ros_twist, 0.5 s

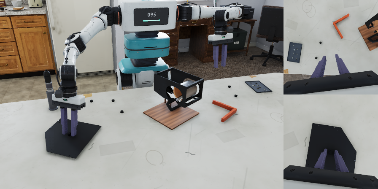R 625 -486 25, 17 -11 -98, -52 -86 0, 32. L 382 331 168, 17 3 -98, 18 -98 0, 40. Base. Camera 1528 -378 659, -86 20 -47, 23 97 0

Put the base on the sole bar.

right_twist: {linear: {x: -0.001, y: 0.000, z: -0.001}, angular: {x: 0.00, y: 0.00, z: 0.00}}
right_gripper: {position: 0.000}
left_twist: {linear: {x: 0.000, y: 0.000, z: 0.000}, angular: {x: 0.00, y: 0.00, z: 0.00}}
left_gripper: {position: 0.040}
cmd_vel: {linear: {x: 0.000, y: 0.000}, angular: {z: 0.000}}
